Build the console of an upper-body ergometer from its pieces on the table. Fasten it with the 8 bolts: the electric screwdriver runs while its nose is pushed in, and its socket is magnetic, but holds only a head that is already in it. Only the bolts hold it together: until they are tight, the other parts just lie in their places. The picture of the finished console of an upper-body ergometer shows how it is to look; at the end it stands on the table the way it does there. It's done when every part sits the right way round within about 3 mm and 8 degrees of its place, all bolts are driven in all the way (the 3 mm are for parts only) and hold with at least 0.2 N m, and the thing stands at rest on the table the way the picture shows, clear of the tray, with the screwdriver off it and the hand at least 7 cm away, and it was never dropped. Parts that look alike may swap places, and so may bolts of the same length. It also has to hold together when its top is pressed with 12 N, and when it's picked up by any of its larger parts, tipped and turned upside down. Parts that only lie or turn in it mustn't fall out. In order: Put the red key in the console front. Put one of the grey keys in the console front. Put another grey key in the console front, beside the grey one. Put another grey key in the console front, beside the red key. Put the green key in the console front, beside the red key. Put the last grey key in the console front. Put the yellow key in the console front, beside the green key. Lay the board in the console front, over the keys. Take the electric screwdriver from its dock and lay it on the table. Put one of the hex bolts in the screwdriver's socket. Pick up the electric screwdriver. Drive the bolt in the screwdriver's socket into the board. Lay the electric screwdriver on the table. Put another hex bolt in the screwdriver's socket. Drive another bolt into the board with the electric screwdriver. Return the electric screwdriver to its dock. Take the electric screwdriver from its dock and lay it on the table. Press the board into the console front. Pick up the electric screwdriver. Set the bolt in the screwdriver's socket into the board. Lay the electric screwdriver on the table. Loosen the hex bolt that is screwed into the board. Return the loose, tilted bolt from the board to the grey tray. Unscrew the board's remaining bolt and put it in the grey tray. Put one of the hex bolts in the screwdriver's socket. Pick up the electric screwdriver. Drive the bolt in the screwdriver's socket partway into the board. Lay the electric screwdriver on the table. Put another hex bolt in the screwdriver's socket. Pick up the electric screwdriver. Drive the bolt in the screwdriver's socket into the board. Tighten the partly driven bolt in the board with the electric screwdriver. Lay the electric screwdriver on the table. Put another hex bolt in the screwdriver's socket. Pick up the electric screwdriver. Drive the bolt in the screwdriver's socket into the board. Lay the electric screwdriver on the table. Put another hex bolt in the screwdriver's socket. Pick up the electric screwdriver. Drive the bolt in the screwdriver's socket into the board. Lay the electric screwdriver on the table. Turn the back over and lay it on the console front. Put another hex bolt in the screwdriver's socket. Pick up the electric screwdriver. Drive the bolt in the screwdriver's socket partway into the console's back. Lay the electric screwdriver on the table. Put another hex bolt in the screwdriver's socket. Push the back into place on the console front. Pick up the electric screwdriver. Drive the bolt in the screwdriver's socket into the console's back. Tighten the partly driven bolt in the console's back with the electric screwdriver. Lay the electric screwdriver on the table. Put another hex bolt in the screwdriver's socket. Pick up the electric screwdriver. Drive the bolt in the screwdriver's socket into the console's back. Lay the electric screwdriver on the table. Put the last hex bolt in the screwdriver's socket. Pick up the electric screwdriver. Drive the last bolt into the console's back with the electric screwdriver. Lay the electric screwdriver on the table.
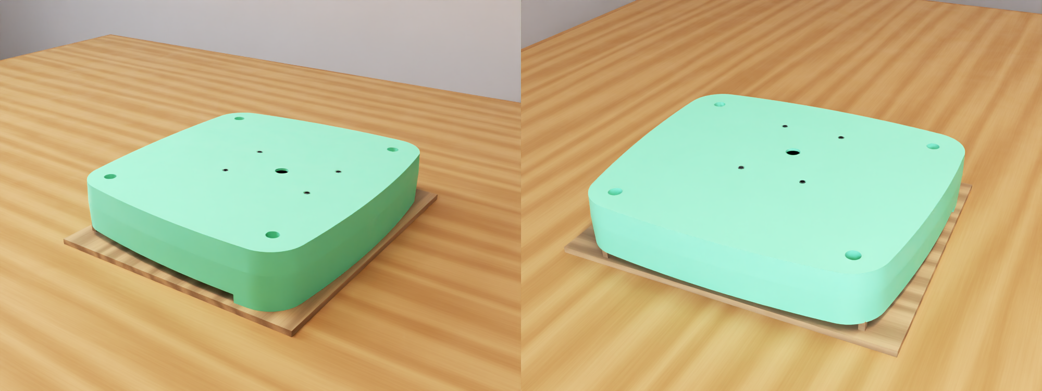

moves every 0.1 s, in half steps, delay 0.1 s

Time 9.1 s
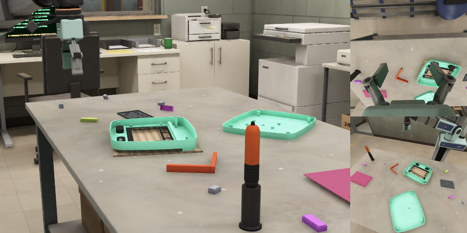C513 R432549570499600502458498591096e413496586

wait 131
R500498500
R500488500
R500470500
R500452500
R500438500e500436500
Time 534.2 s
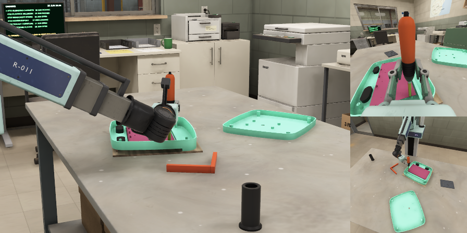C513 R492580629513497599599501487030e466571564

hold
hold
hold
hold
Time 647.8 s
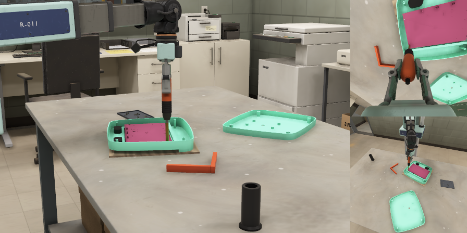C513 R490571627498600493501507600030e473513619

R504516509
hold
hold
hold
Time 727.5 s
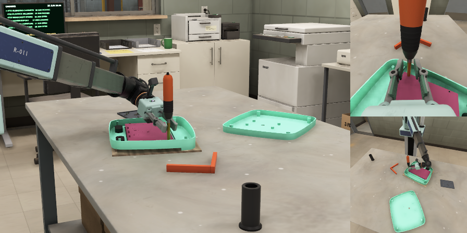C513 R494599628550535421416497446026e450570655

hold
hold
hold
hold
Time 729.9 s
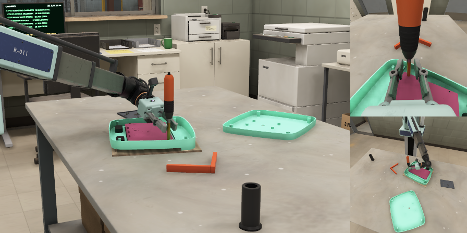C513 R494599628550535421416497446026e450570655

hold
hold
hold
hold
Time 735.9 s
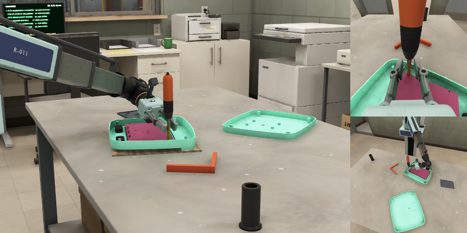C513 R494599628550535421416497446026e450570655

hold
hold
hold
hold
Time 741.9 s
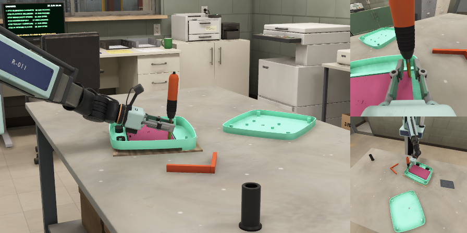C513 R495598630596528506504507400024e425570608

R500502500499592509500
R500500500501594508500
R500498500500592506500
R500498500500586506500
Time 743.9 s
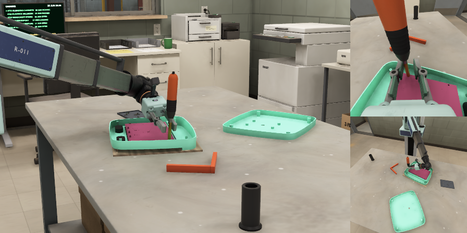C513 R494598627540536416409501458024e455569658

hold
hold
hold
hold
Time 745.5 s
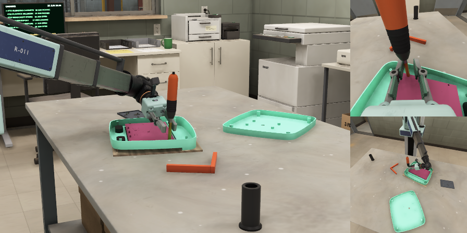C513 R494598627540536416409501458024e455569658

hold
hold
hold
hold
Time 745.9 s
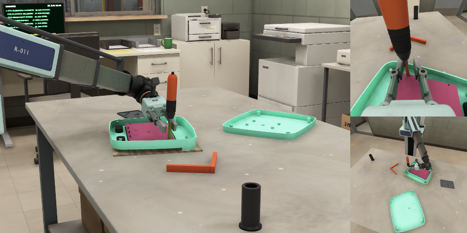C513 R494598627540536416409501458024e455569658

hold
hold
hold
R502500499
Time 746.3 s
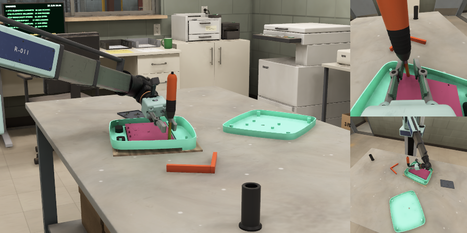C513 R494598627540536416409501458024e455569658

R504502500500500500476
hold
hold
hold
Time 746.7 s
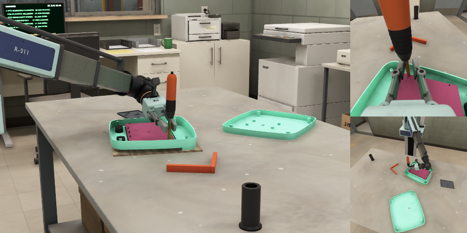C513 R495599627540536416409501458009e456570658

R497500499499498498500
R497500499500488496500
R497500499500476496500
R497500499502462495500
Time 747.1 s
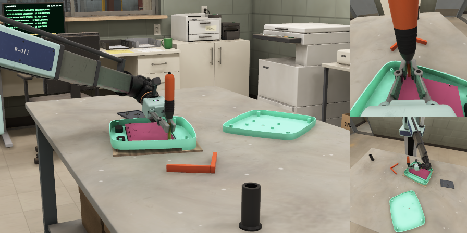C513 R495599627541536416410500456009e455570658

R497500499502452493500
R497500499502446493500
R497500499501440491500
R497500499501436491500
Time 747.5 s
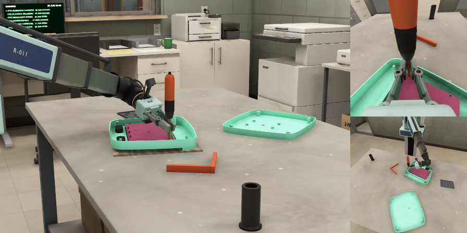C513 R495599628562535430425502434009e444569649

R497500499501432491500
R497500499502430493500
R498500501502428493500
R497500499502428493500
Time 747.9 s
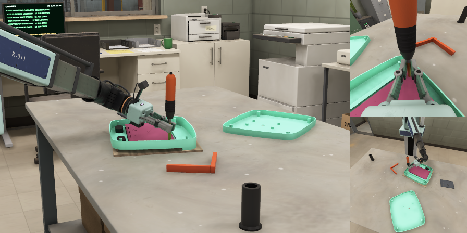C513 R495599628583533455451504413009e432570632

R498500501502430493500
R496500500502432493500
R496500500500436494500
R496500500500440496500
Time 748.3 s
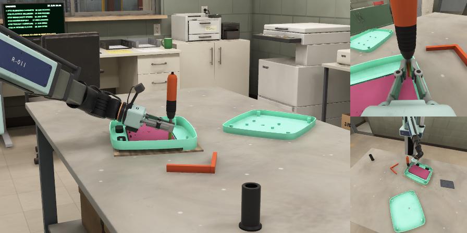C513 R495598630596529499497506400009e426570611

R496500500500444496500
R496500500500450496500
R496500500501458497500
R495502498
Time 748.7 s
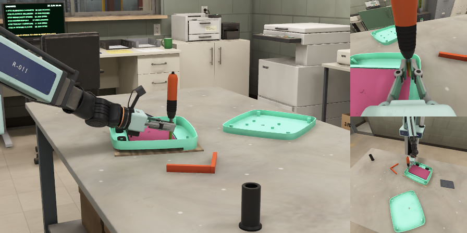C513 R495598631591526532532506405009e427570595

R495500498500488500500
hold
hold
hold
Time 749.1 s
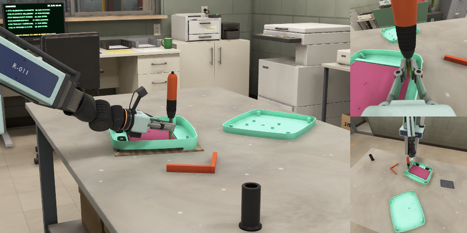C513 R494598631587525542542505410009e429570590

hold
hold
hold
hold
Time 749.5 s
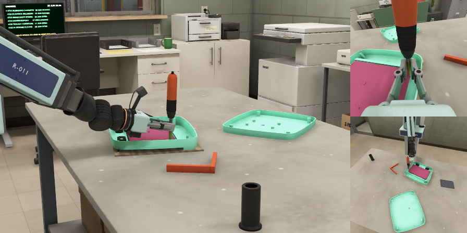C513 R494598631587525542542505409009e428570590

R498500501502500499515
hold
hold
R500500500500500500500
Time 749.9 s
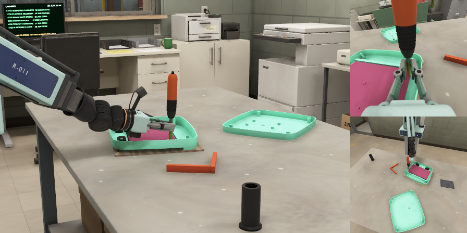C513 R494598631587525542542506410011e428570590

R502500499500508500500
R504498500501526502500
R503498501501546504500
R503500501500560504500
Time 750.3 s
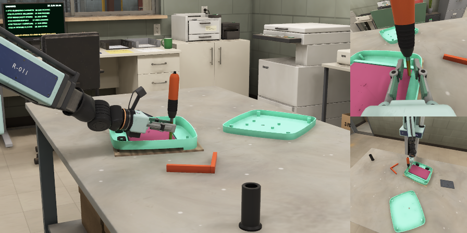C513 R494598630589525538537506407024e428570592

R500502500500572506500
R500502500498580507500
R500502500499588509500
R498500501499592509500
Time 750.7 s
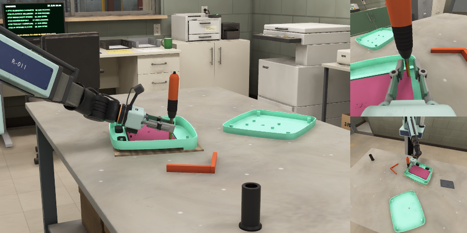C513 R495598630596528501499507400024e426570610

R498500501501594508500
R498498501501592508500
R500498500500588506500
R500498500500584506500
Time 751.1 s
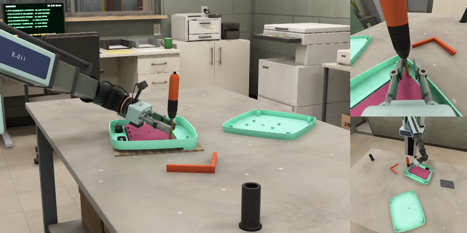C513 R495599628581533452448505415024e434570637

R502498499500576504500
R502498499500566504500
R502498499499548503500
R501500497499528503500
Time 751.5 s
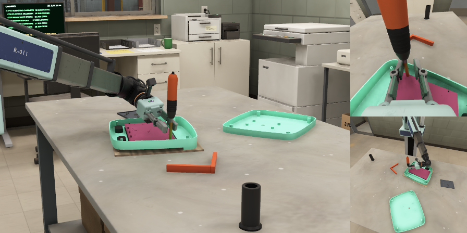C513 R495599627550536421415502447024e450569654

hold
hold
hold
hold
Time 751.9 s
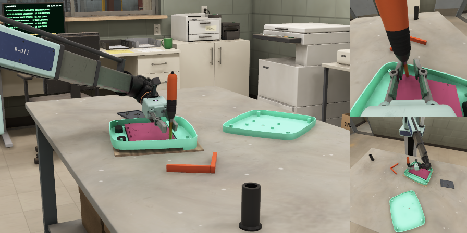C513 R495599627540536416409501458024e456570658

hold
hold
hold
hold
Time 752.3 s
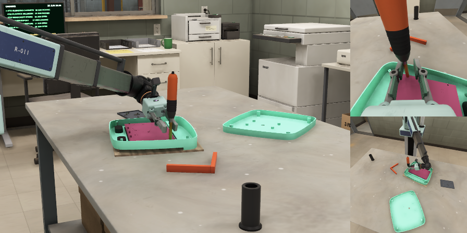C513 R495599627540536416409501458024e456570658

hold
hold
hold
hold
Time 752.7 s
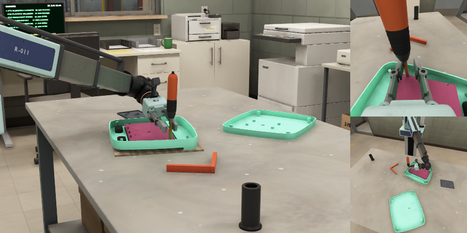C513 R495599627540536416409501458024e456570658

hold
hold
hold
hold
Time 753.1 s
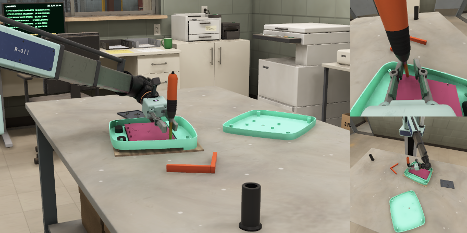C513 R495599627540536416409501458025e456570658

hold
hold
hold
hold
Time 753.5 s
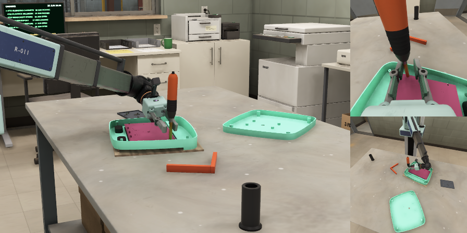C513 R495599627540536416409501458024e456570658

hold
hold
hold
hold
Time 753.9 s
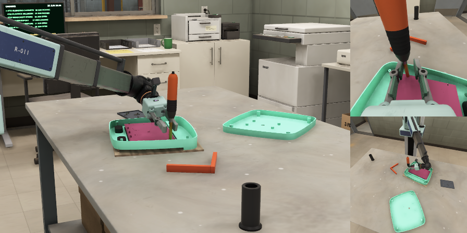C513 R495599627540536416409501458025e456570658

hold
hold
R503500501
R505500502502502499475
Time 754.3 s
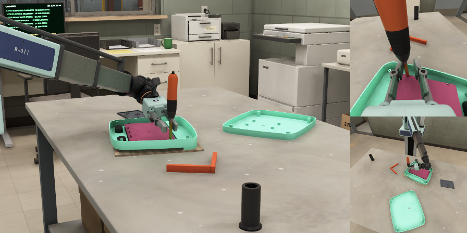C513 R495599627540536416409501458025e456570658

hold
hold
R498500501499500498500
R500500500500496496500
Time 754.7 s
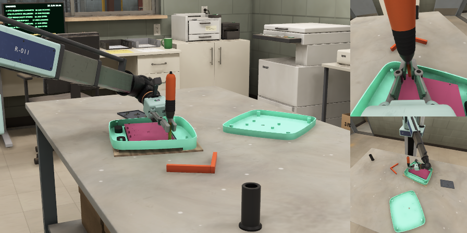C513 R495599627539536416409500458009e457569658

R498500501500486496500
R498500501502474493500
R496498501502462493500
R494498502502452493500
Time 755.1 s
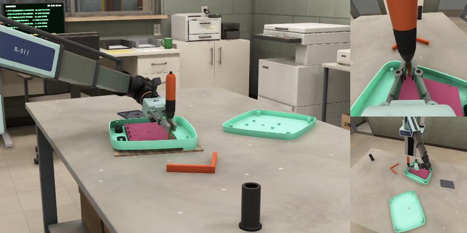C513 R496599627545536418413500451009e454570656

R496500500501444491500
R496500500503440490500
R496500500503436490500
R496500500503432492500
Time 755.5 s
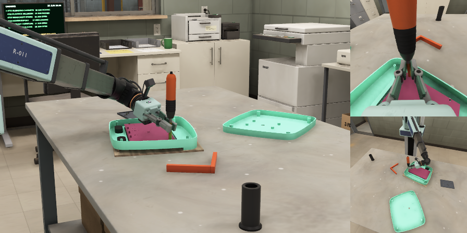C513 R496599628569534436432502427009e441570646

R496500500503430492500
R496500500503430492500
R497500499503430492500
R497500499503430492500
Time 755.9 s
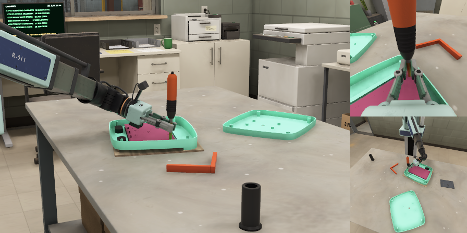C513 R496599629590532470467504406009e430570627

R496500500504432494500
R496500500504434494500
R496500500504440494500
R496500500502444495500
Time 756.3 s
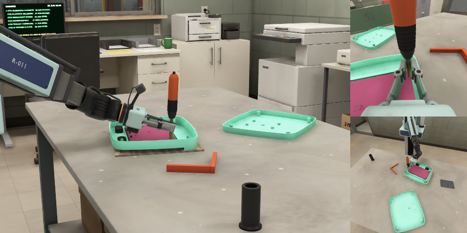C513 R496598630595528509507505400009e426570607

R496500500503452497500
R496502500503460497500
R496502500502474499500
hold
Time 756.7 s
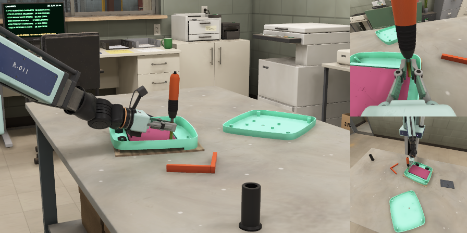C513 R496598631589525537537505407009e428570593

hold
hold
hold
hold
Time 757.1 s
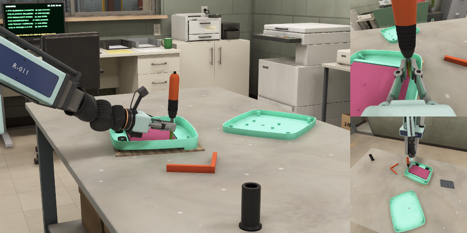C513 R495598631587525542542505410009e429570590

hold
hold
R498502501502500499515
hold
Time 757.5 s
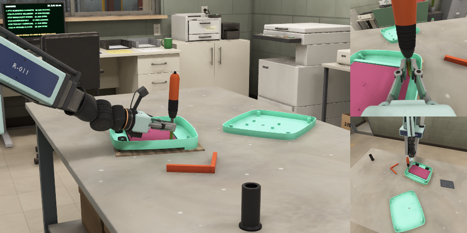C513 R495598631587526542543506410009e429570590

hold
hold
hold
R503498501500512500500
